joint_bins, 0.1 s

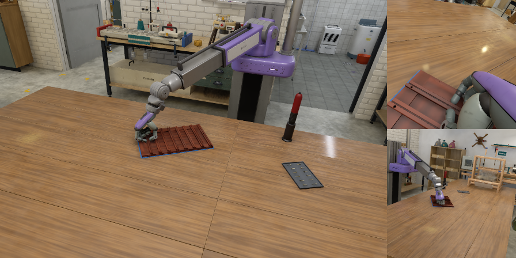R joints 31 76 239 2 -47 32, 744 -374 7, 12 33 -93, 53 -82 -22, 0, tips 18 35 104, 19 60 104, 7 33 76, -9 29 69, -17 31 61. Torso joints 655. Base. Camera 1623 38 663, -83 -20 -52, -27 96 5

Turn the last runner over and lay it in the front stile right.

128 128 128 128 128 128 11 128 127 127 128 131 128 128 129 130 127 129 131 128 128 129 128 128 128 128
